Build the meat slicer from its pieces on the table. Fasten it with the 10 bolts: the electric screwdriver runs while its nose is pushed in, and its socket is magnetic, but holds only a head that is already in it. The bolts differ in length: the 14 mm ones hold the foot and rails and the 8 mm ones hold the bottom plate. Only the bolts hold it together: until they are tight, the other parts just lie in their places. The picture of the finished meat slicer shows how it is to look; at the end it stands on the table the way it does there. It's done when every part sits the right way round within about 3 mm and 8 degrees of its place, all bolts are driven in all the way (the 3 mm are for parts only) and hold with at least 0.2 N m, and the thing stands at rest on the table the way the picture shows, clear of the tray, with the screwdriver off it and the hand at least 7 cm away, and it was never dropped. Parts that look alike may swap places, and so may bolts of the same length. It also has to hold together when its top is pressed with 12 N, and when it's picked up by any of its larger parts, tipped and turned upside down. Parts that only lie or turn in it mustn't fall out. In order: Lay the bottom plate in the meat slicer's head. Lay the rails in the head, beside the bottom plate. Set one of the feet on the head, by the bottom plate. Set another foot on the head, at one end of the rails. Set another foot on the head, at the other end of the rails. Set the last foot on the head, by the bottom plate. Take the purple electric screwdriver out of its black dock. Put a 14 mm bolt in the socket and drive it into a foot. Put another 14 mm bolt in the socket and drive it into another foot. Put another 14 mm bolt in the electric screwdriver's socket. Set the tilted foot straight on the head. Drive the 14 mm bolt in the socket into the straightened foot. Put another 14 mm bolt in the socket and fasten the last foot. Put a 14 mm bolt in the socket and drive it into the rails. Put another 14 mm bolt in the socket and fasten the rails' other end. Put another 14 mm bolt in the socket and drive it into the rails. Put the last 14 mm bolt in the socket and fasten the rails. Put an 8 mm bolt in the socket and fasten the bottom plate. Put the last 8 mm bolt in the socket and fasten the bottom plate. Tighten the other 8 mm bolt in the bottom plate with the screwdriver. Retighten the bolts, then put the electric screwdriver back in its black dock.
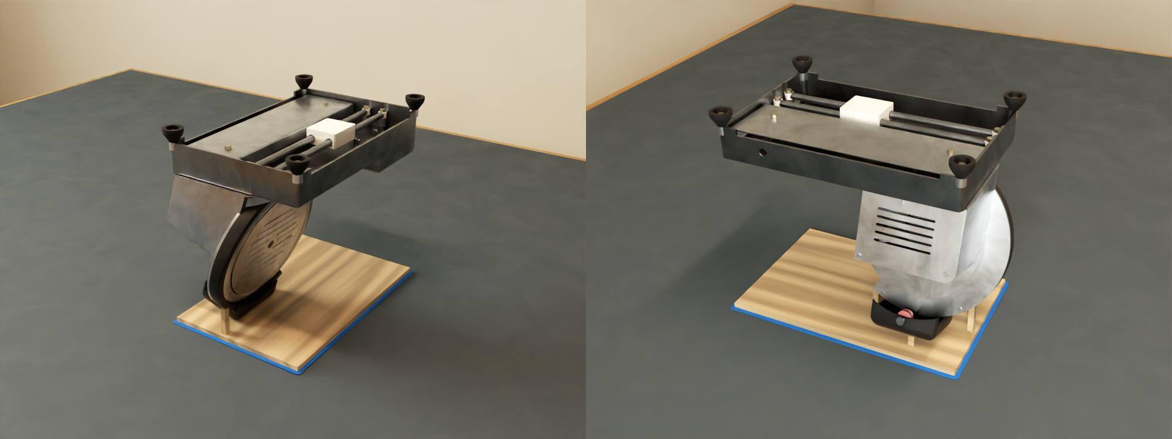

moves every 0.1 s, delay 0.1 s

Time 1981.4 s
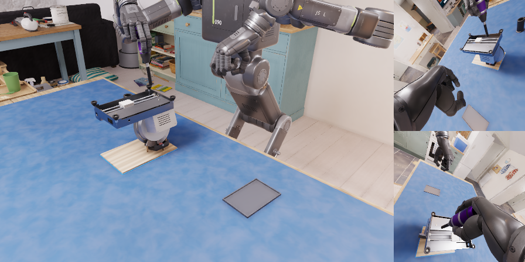C529 R454565505515598485533481407028t514527624i524571625m507570625r490543556l478541551e425570594 L520575463500600499598500517003t518467606i518440608m507457574r490460566l478461559e619544474

R479482474494511494500
R479494474501513498500
R480504472507515502500
R480515468512517506500
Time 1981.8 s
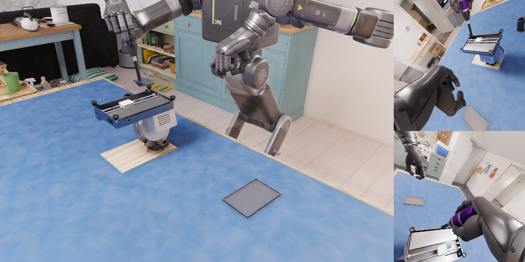C529 R446558493521594474516471406028t514527624i524571625m506570625r490543556l478541551e427568589 L520575463500600499598500517003t518467606i518440608m507457574r490460566l478461559e619544474

R480520465515518508500
R483522466515517508500
R486519471513515507500
R490514478509512506500
